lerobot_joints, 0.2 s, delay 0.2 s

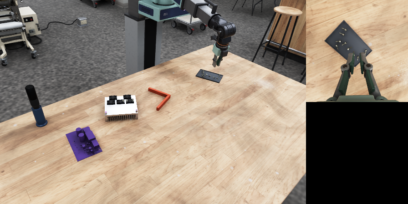R joints 13 81 110 110 9 -94 5, 663 -112 95, -18 19 -97, 33 94 12, 13. Torso joints 685. Base. Camera 1339 -1187 723, -59 52 -61, 64 77 4
{"j1.pos": 13.3, "j2.pos": 81.5, "j3.pos": 109.7, "j4.pos": 109.7, "j5.pos": 8.7, "j6.pos": -94.2, "j7.pos": 4.8, "grip.pos": 14, "t1.pos": 685.0, "forward.pos": 0.0, "left.pos": 0.0, "turn_left.pos": 0.0}

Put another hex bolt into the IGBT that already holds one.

{"j1.pos": 10.4, "j2.pos": 77.3, "j3.pos": 106.6, "j4.pos": 106.6, "j5.pos": 11.2, "j6.pos": -86.2, "j7.pos": 15.0, "grip.pos": 14, "t1.pos": 685.0, "forward.pos": 0.0, "left.pos": 0.0, "turn_left.pos": 0.0}
